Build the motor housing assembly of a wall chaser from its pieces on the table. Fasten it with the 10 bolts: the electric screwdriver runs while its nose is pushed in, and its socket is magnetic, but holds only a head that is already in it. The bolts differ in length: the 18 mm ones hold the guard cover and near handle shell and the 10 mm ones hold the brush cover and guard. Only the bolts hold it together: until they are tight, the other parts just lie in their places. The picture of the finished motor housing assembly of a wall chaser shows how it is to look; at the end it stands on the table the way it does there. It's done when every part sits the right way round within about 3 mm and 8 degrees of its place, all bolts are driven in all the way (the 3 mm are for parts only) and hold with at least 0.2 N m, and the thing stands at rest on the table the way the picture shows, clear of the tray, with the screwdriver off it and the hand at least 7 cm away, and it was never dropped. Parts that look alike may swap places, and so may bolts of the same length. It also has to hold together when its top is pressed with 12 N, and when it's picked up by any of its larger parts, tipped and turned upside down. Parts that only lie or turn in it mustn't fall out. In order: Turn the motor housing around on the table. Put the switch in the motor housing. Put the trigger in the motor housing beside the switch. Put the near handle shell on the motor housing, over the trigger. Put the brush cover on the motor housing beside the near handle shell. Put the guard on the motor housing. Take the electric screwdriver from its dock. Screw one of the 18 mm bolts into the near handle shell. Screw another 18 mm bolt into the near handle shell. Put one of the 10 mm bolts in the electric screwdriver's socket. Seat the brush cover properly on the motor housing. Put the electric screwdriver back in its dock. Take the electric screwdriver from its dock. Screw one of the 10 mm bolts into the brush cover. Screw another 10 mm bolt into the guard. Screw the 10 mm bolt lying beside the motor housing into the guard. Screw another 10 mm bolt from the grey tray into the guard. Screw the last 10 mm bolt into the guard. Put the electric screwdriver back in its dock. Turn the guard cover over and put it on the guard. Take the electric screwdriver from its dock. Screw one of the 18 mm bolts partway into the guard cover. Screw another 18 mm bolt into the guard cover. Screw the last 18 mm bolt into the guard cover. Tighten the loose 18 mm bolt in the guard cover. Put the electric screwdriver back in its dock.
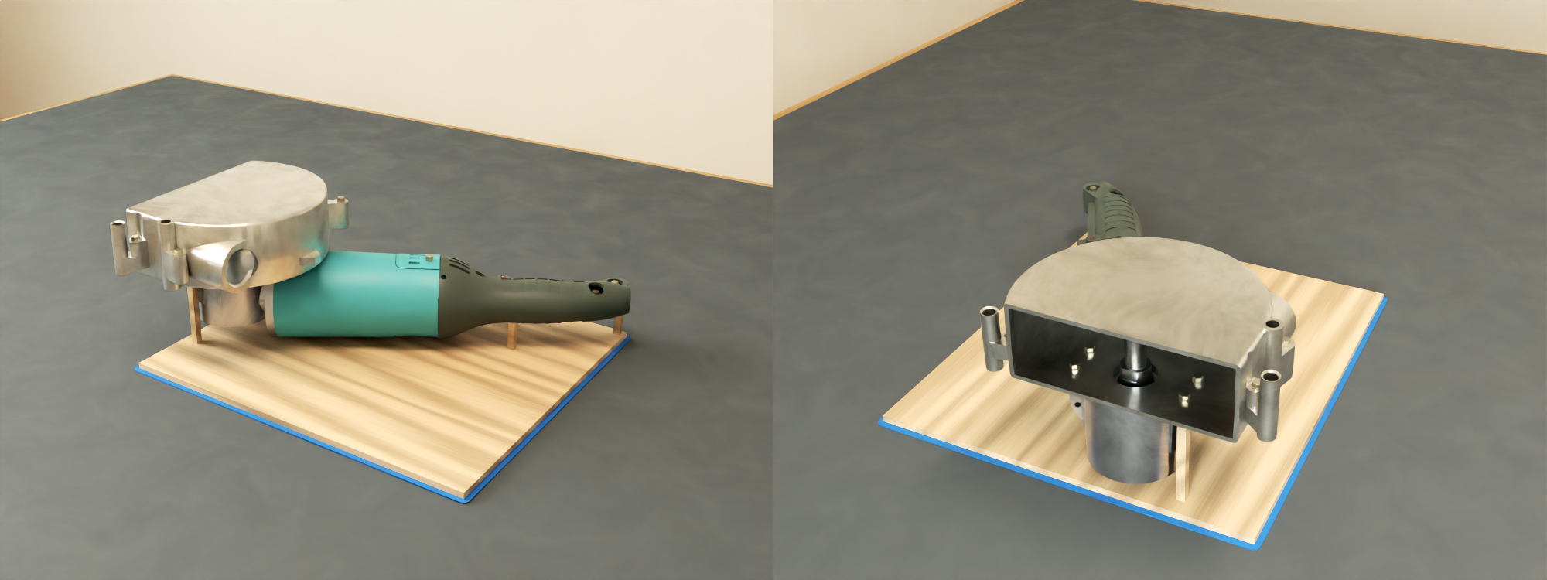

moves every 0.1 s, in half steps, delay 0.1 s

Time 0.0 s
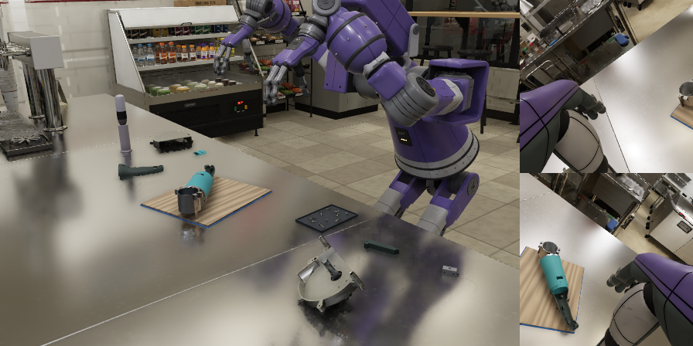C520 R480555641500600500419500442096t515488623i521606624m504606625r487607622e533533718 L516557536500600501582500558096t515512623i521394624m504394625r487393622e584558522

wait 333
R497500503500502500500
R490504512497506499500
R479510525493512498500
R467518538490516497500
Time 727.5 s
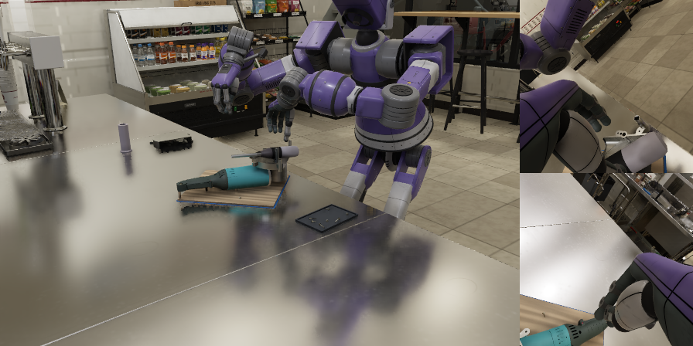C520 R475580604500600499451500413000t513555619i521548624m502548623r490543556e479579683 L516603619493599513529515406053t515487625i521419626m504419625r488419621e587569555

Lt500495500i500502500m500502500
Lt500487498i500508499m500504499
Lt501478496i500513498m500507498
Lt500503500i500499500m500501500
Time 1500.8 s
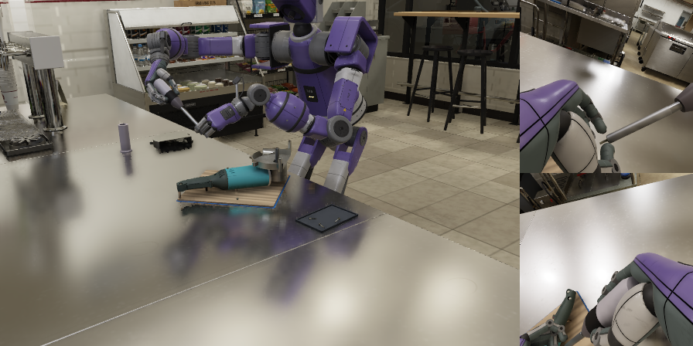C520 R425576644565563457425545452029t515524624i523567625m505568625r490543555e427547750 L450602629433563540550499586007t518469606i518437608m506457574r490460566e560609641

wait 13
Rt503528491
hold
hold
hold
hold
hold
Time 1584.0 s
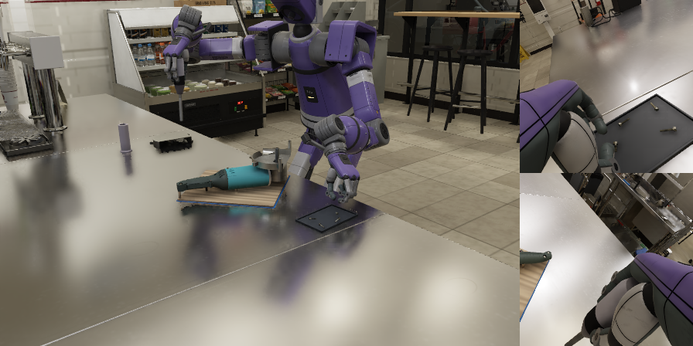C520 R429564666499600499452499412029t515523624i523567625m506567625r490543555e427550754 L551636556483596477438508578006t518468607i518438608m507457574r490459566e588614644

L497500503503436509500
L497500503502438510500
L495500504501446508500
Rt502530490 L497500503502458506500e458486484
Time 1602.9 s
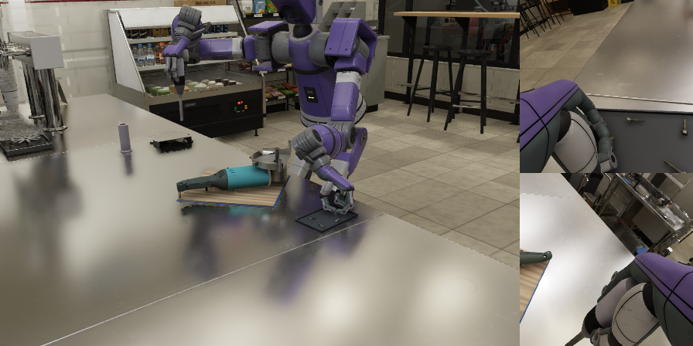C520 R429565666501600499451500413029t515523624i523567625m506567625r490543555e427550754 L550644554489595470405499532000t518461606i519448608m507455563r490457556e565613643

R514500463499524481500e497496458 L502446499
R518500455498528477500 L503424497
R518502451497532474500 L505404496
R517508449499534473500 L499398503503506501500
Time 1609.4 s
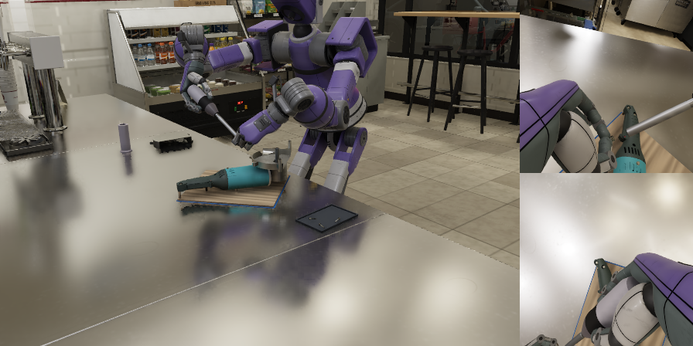C520 R457574606559555441435576506029t514524624i523567625m506568625r490543555e441560701 L486599582466568565574477564000t518461606i519449608m507455563r490457556e555591624

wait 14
Rt504529491
hold
hold
hold
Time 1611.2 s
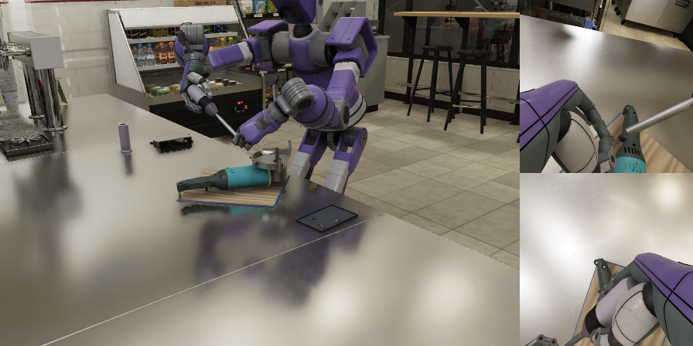C520 R457574606559555441435576506029t515524624i523568626m506568625r490543555e441560701 L486599582466568565574477564000t518461606i519449608m507455563r490457556e555591624

Ri498484495
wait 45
Rt504528491
hold
hold
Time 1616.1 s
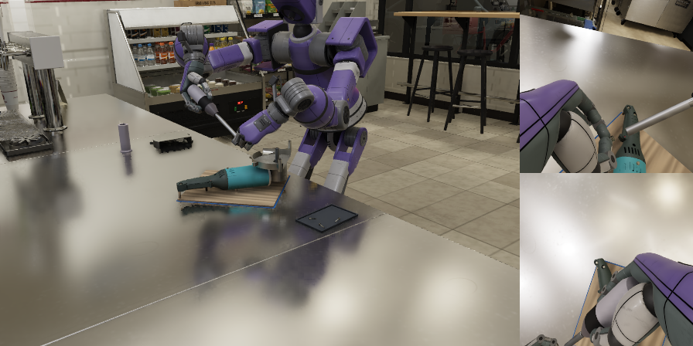C520 R457574606559555441435576506029t515524624i523568626m506568625r490543555e441560701 L486599582466568565574477564000t518461606i519449608m507455563r490457556e555591624

Rm500485494
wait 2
R504498499
R507498495
R511498494
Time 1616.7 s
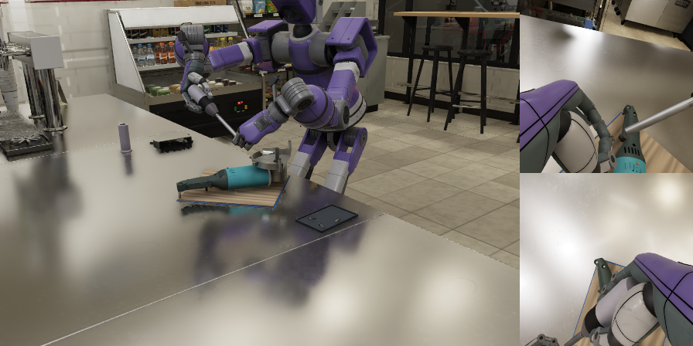C520 R458574606559555441435576506029t515524624i523568626m506568625r490543555e441560701 L486599582466568565574477564000t518461606i519449608m507455563r490457556e555591624

R511500494
R509500495
R508500497 L500498500
R504500499
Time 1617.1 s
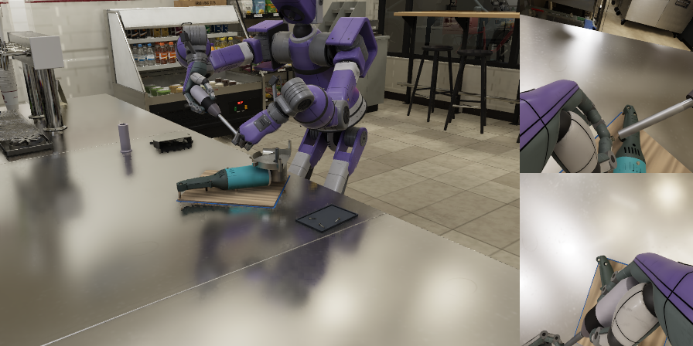C520 R460574605559555441435576506029t515524624i523568626m506568625r490543555e442560700 L486599582466568565574477564000t518461606i519449608m507455563r490457556e555591624

hold
R500500500
hold
hold
hold
Rt503528491
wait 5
Rt502528491
hold
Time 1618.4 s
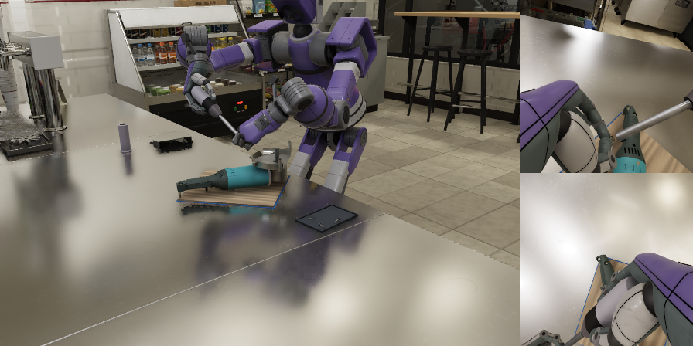C520 R460575604559555441435576506029t515524624i523568626m506568625r490543555e443560699 L486599582466568565574477564000t518461606i519449608m507455563r490457556e555590624

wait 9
Rt503528491
hold
hold
hold
hold
hold
hold
hold
Rt504528491
hold
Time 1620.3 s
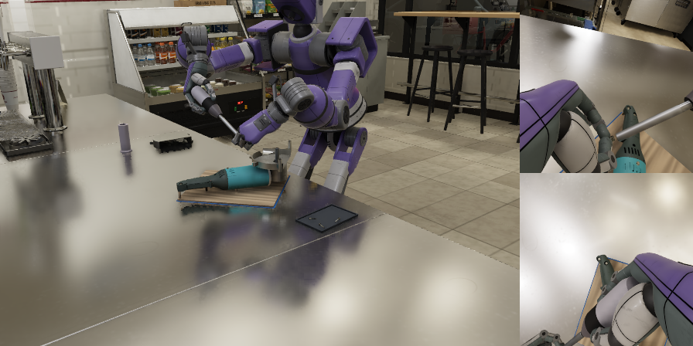C520 R460575604559555441435576506029t515524624i523568626m506568625r490543555e442560699 L486599582466568565574477564000t518461606i519449608m507455563r490457556e555590624

hold
hold
hold
hold
Rt503528491
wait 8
Rt502528491
hold
hold
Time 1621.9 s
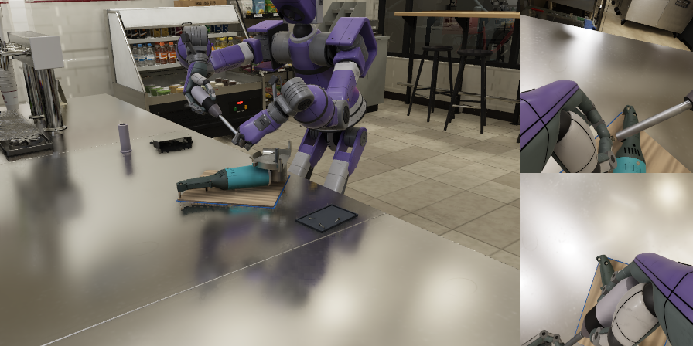C520 R460575604559555441435576506029t515524624i523568626m506568625r490543555e442560699 L486599582466568565574477564000t518461606i519449608m507455563r490457556e555590624

hold
Rt503528491
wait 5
Rt504528491
hold
hold
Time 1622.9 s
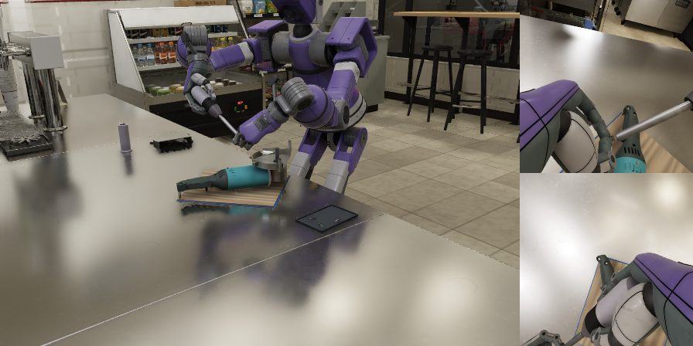C520 R460575604559555441435576506029t515524624i523568626m506568625r490543555e442560699 L486599582466568565574477564000t518461606i519449608m507455563r490457556e555590624

hold
hold
hold
hold
hold
Rt503528491
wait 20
Rt502528491
hold
hold
Rt503528491
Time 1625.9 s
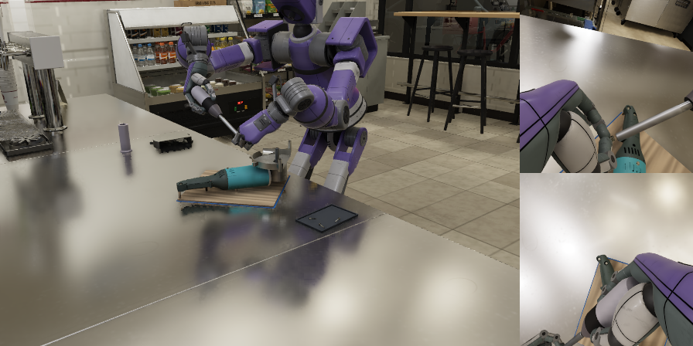C520 R460575604559555441435576506029t514524624i523567625m506568625r490543555e442560699 L486599582466568565574477564000t518461606i519449608m507455563r490457556e555590624

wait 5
Rt504528491
hold
hold
hold
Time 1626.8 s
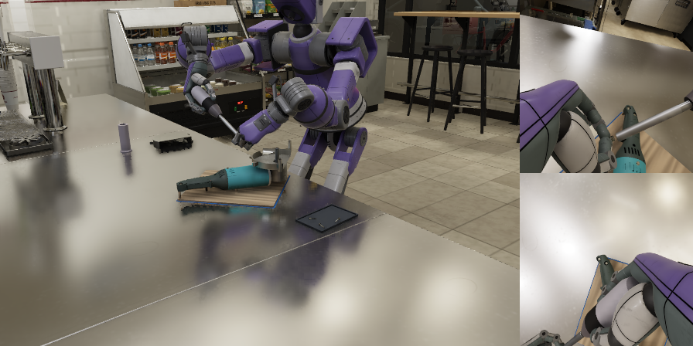C520 R460575604559555441435576506029t515524624i523568626m506568625r490543555e442560699 L486599582466568565574477564000t518461606i519449608m507455563r490457556e555590624

hold
hold
hold
hold
hold
hold
hold
hold
R498498501
hold
R500498500
Rt503528491
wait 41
R500498500
hold
R502500499
R504500499
R503502497
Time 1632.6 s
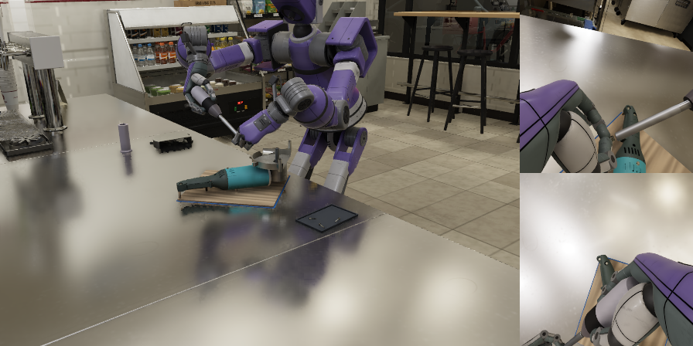C520 R460575604559555441435576506029t515524624i523568626m506568625r490543555e443560699 L486599582466568565574477564000t518461606i519449608m507455563r490457556e555590624

R503502497
R506502498
R507502495
R506504493
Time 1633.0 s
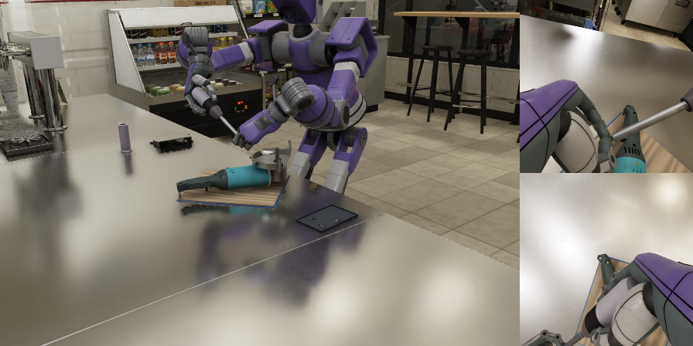C520 R461575604559555441435576506029t515524624i523568625m506568625r490543555e443560699 L486599581466568565574477564000t517461606i519449608m507455563r490457556e555590624

R508504493
R510506492
R511506494
hold
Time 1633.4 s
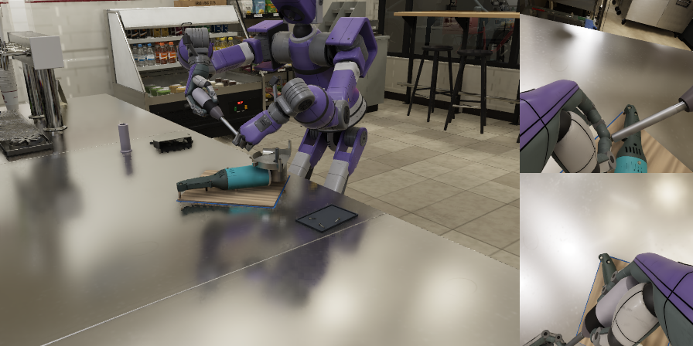C520 R461576602559555441435576507029t515524624i523568626m506568625r490543555e444560698 L486599581466568565573477564000t517461606i519448608m507455563r490457556e556590624

R509504497
hold
R509504497i498484495
hold
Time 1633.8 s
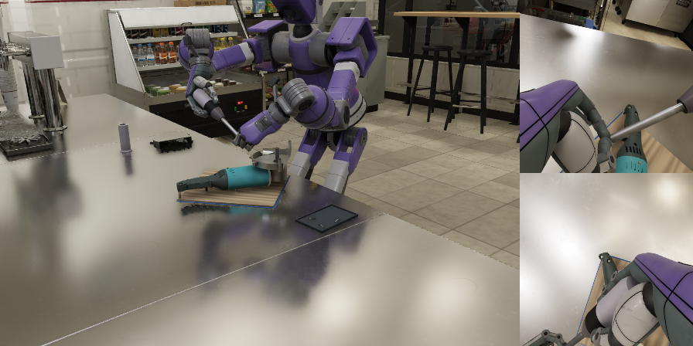C520 R462576602559555441435576506029t514524624i524567625m506568625r490543555e444561698 L486599581466568565573476564000t517461606i519449608m507455563r490457556e556590624

hold
Ri498484495
hold
R506502498
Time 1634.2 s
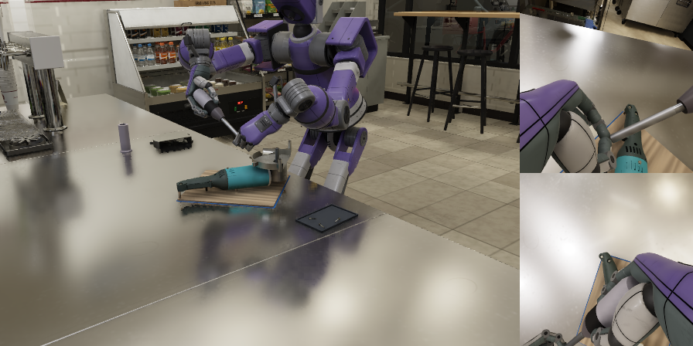C520 R462577602559555441435576506029t514524624i524567625m506568625r490543555e444561698 L486599581466568565573476564000t517461606i519449608m507455563r490457556e556590624

R503500501
R501498502
R501498502
R503498501t505528491
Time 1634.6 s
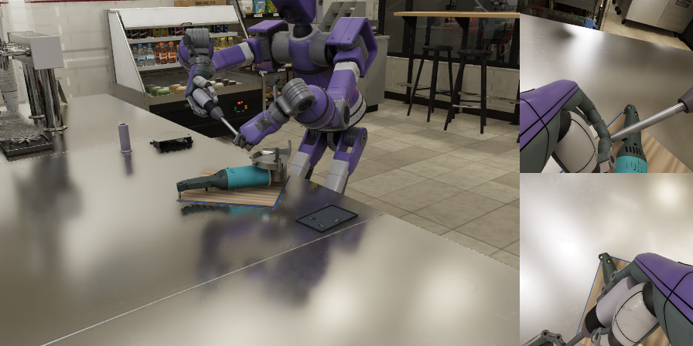C520 R461576603559555441435576506029t514524624i524567625m506569625r490543555e444561698 L486599581466568565573477564000t517461606i519449608m507455563r490457556e556590624

hold
hold
hold
hold
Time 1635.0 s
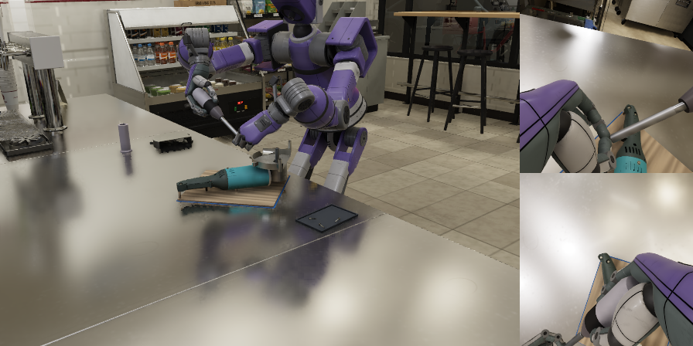C520 R461576603559555441435576506029t515524624i524567625m506568625r490543555e444561698 L486599581466568565573477564000t517461606i519449608m507455563r490457556e555590624

hold
hold
hold
hold
Lt502489494
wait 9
L497498503t502491495i502510493
Lt501496498i501504497
Lt500501500i500499500
hold
Lt500502500i500498500
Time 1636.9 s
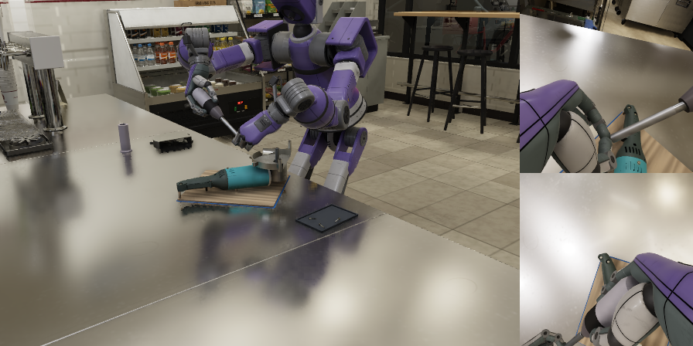C520 R461576603559555441435576506029t515524624i524567625m506568625r490543555e444561698 L486599581466568565573477564000t517461606i519448608m507455563r490457556e555591624

Lt500503500i500497500
Lt500505500i499495500m500500501
Lt500507500i498490500m500501505r500502505
Lt500505500i498490500m500500506r500503506
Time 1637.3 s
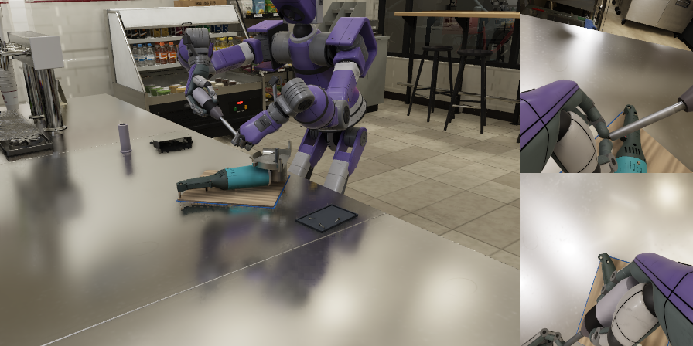C520 R461576603559555441435576506029t516524624i524567625m506568625r490543555e444561698 L486599581466568565573477564000t517464606i519444608m507455563r490457556e555591624

Li499492500m500500506r500502508
Ri497483495 Li500499500m499500506
Li500502500r500500504
Lm500500503
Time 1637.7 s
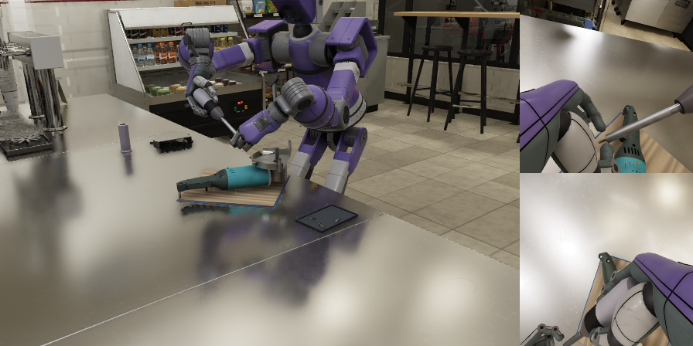C520 R462576603559555441435576506029t516524624i524567626m506568625r490543555e444561698 L486599582466568565574477564009t517469606i517434608m506456571r490460564e555591624

Li500502500
Lm500500501
Rt503528491
hold
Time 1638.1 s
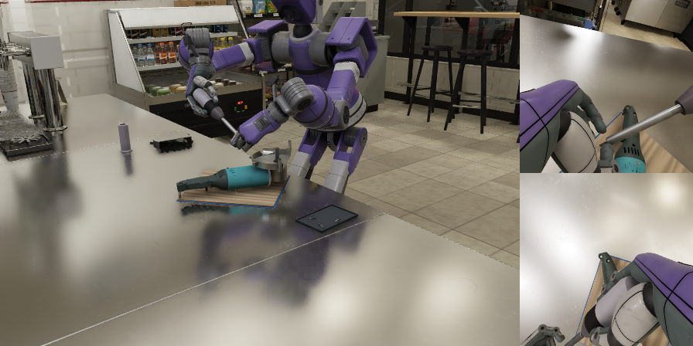C520 R462576603559555441435576506029t516524624i524568626m506568625r490543555e444561698 L486599582466568565574477564007t517469606i518437608m506456574r490460566e555591624

hold
hold
hold
hold
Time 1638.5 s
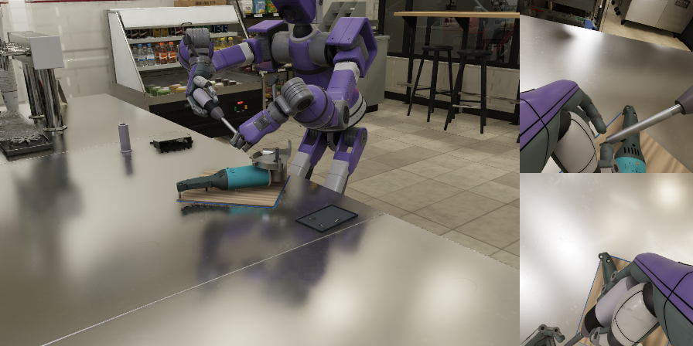C520 R462576603559555441435576506029t516524624i524568626m506568625r490543555e444561698 L486599582466568565574477564007t517469606i518437608m506456574r490460566e555591624

hold
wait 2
Rt502528491
hold
hold
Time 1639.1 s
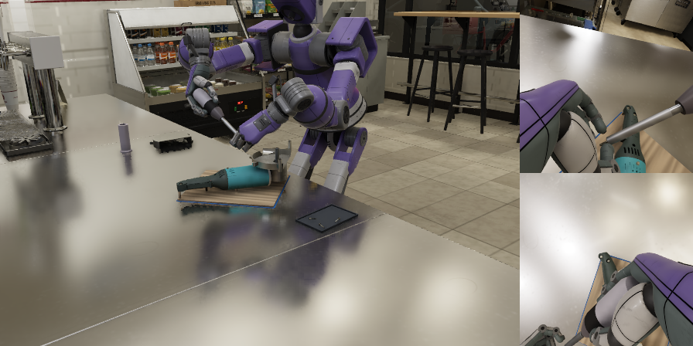C520 R462576603559555441435576506029t515524624i524568626m506568625r490543555e444561698 L486599582466568565574477564007t517469606i518437608m506456574r490460566e555591624

Rt503528491
hold
hold
hold
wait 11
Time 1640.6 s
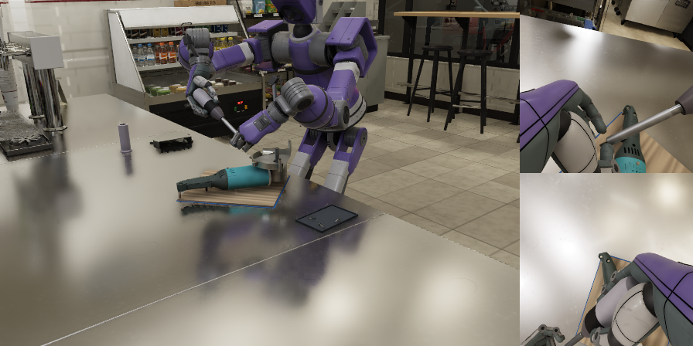C520 R462576603559555441435576506029t515524624i524568626m506568625r490543555e444561698 L486599582466568565574477564007t517469606i518437608m506456574r490460566e555591624

hold
hold
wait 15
Ri497483494
hold
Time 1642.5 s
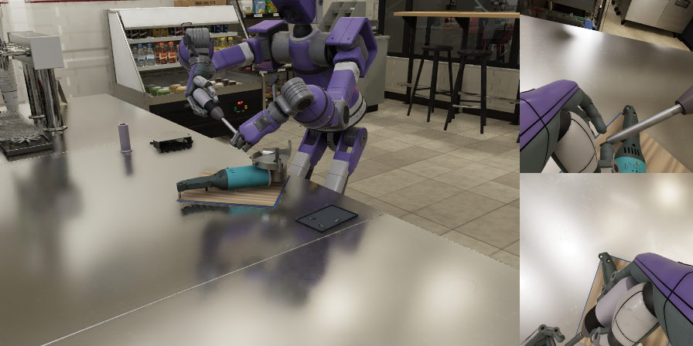C520 R462576603559555441435576506029t515524624i524568626m506568625r490543555e444561698 L486599582466568565574477564007t517469606i518437608m506456574r490460566e555591624

hold
hold
hold
hold
hold
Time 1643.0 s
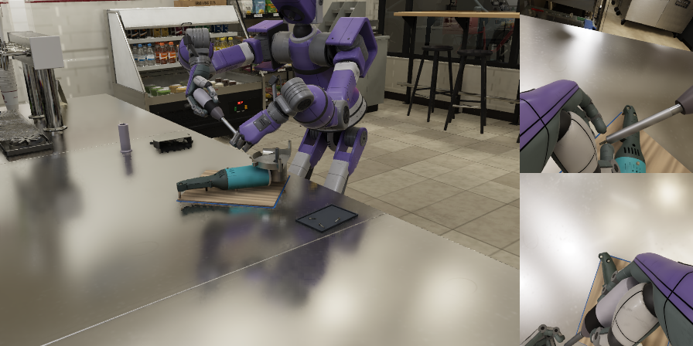C520 R462576603559555441435576506029t515524624i523568625m506568625r490543555e444561698 L486599582466568565574477564007t517469606i518437608m506456574r490460566e555591624

hold
hold
hold
hold
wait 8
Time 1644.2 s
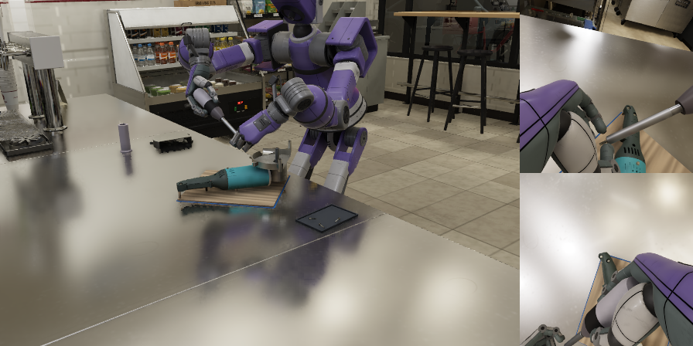C520 R462576603559555441435576506029t515524624i523568625m506568625r490543555e444561698 L486599582466568565574477564007t517469606i518437608m506456574r490460566e555591624

hold
hold
hold
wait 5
R497496503 L502500499
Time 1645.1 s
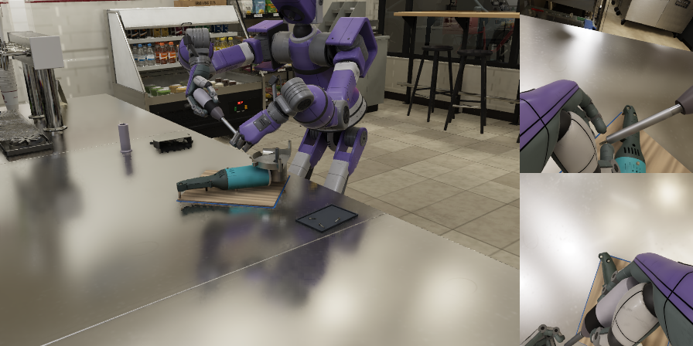C520 R462576603559555441435576506029t515524624i523568625m506568625r490543555e444561698 L486599582466568565574477564007t517469606i518437608m506456574r490460566e555591624

R491490510 L502496495
R485480516500498500500e488486513 L505492490
R492470518498490507500 L509490484
R508464516497478514500 L514488480
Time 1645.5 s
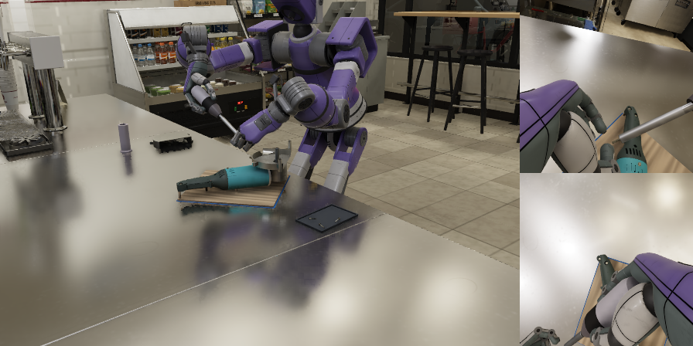C520 R460574605560556442435576505029t515524624i523568625m506568625r490543555e442560699 L486598580466568565574477564007t517469606i518437608m506456574r490460566e555589623

R533474514494462524500 L518482480497500499500
R550488509492452531500 L524478483493500498500
R560496512491446533500 L528474494485502495500
R562498513490446531500 L531474510479504490500
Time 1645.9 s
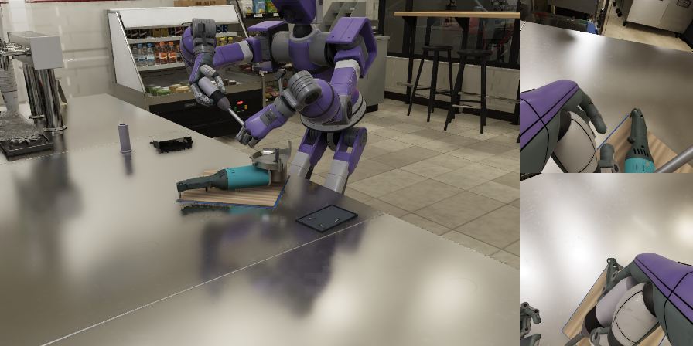C520 R469570609563567460423559476029t515524624i523567625m506568625r490543555e442557700 L492593576467572561574479564007t517469606i518437608m506456574r490460566e558586620

R562498513489446534500e499492498 L533476520476504487500
R562496513489446534500 L534480524476502487500
R560494512491446533500i498483495 L532482524477502489500e534514500
R562494513491446533500 L530482525477504489500e545506496
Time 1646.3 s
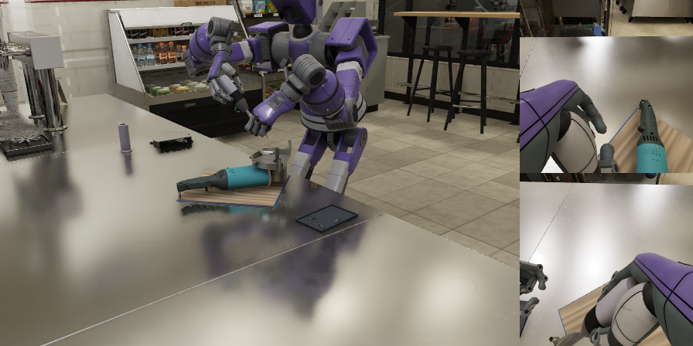C520 R483570612556580480428536441029t515524624i523567625m506568625r490543555e442555698 L499589580475585547573485567007t517469606i518437608m506456574r490460566e564590621

R562494513491446533500 L531484527477504489500e550500492
R562494511491446533500 L531484527477504489500e552496490
R562494513491446533500 L533482526476504487500e553490487
R563494515491446533500 L533480526476504487500e552486485
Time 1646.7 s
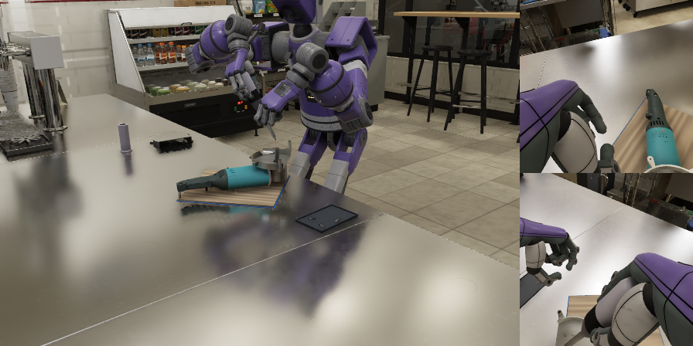C520 R496570616539592493452515414029t515524624i524567625m506568625r490543555e445551695 L506586586484594531574490567007t517469606i518437608m506456574r490460566e575589619

R564494513491446533500 L533482526477504489500e553482487
R566496512491446533500 L530484523477504489500e553478489
R566496512491446533500 L529486521479504490500e551474488
R559502510492450531500 L527488522481502490500e545474490
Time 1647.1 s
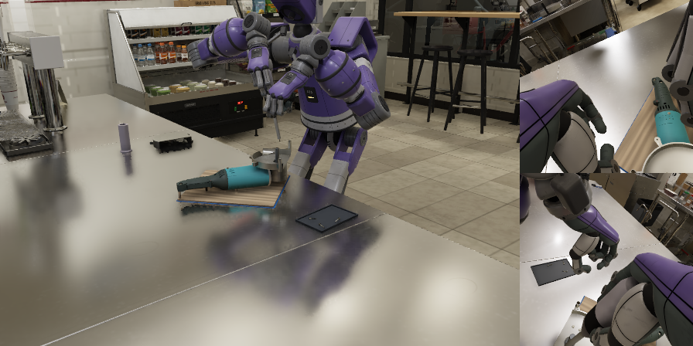C520 R509570619516599498489500401029t515524624i524567625m506568625r490543555e449547690 L513582590493599514575496566007t517469606i518437608m506456574r490460566e587585616

R544528509494462524500 L524488519482502492500e538476493
R529552509494478513500 L520488514485502495500
R513550506498490505500 L516490513490502495500e524482495
R501530504 L510492511492502495500
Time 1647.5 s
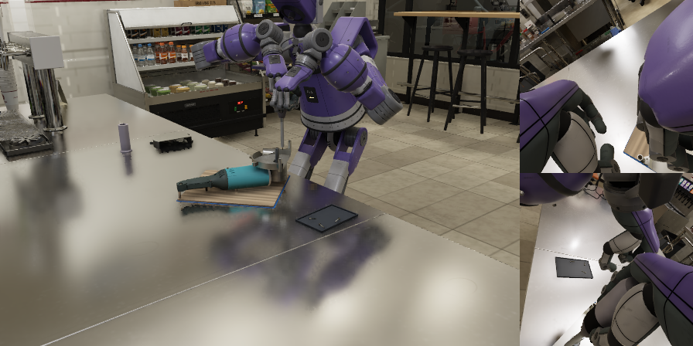C520 R516577620505600496509496400029t516523624i524567625m506568625r490543555e451549688 L518581593498600503575500566007t517469606i518437608m506456574r490460566e592582615

R499516503t502529491
R498508501
hold
R500500500 L502500499
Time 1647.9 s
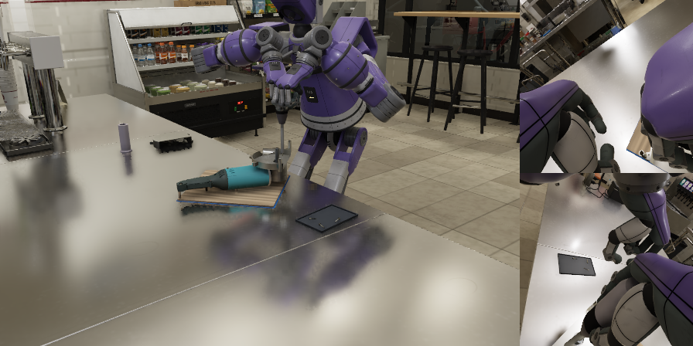C520 R515581621504600496509496400029t515523625i524567625m506567625r490543555e450552689 L519580594500600500576500565007t517469606i518437608m506456574r490460566e594580615

hold
hold
hold
hold
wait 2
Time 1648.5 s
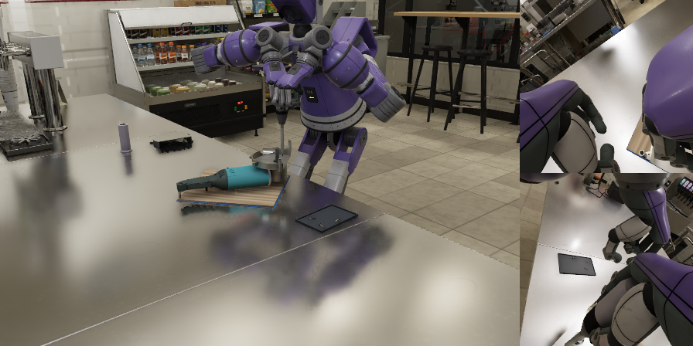C520 R515581621505600496509496400029t515523625i524567625m506567625r490543555e450552689 L519580594500600500576500565007t517469606i518437608m506456574r490460566e594580615

hold
hold
Rm500487495
hold
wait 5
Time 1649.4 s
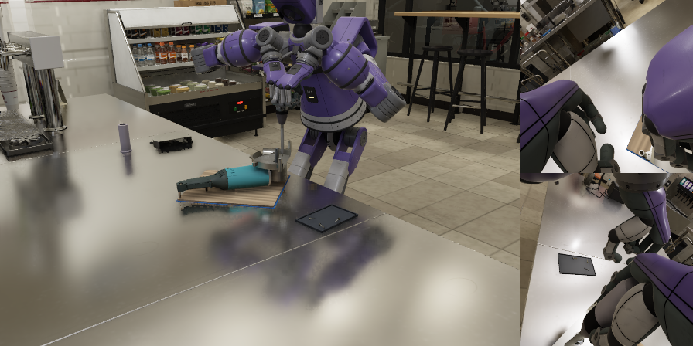C520 R515581621505600496509496400029t515523625i524567625m506567625r490543555e450552689 L519580594500600500576500565007t517469606i518437608m506456574r490460566e594580615

hold
hold
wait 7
Rt501529491
hold
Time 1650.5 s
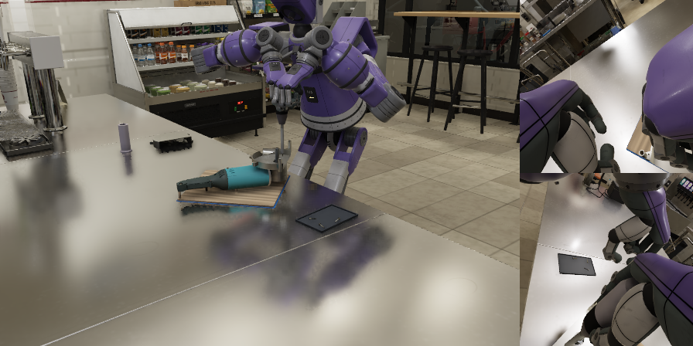C520 R515581621505600496509496400029t515523625i524567625m506567625r490543555e450552689 L519580594500600500576500565007t517469606i518437608m506456574r490460566e594580615

Ri498484495
Rt503530490
Ri498485495
hold
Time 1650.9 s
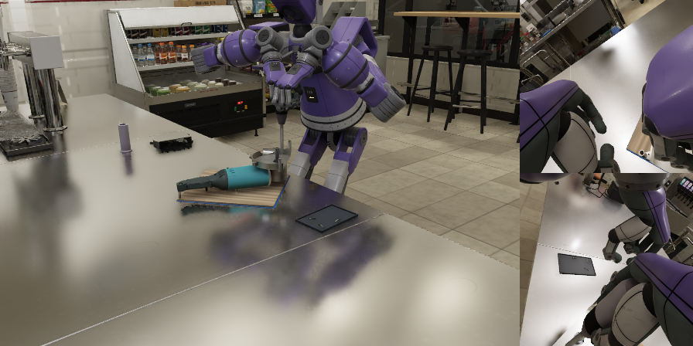C520 R515581621505600496509496400029t514523624i524566625m506568625r490543555e450552689 L519580594500600500576500565007t517469606i518437608m506456574r490460566e594580615

hold
Rt504530491
hold
Rt505530490
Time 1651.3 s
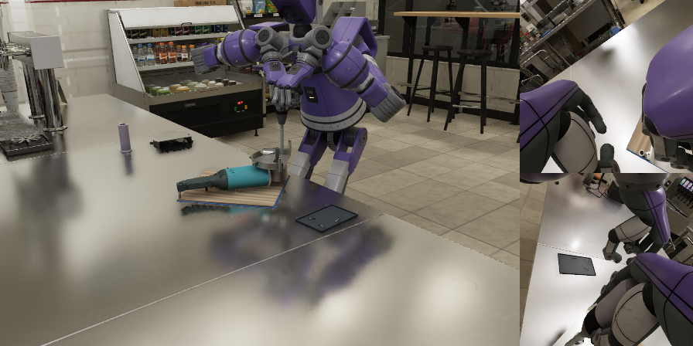C520 R515581621505600496509496400029t514523625i524566625m506568625r490543555e450552689 L519580594500600500576500565007t517469606i518437608m506456574r490460566e594580615

hold
hold
hold
hold
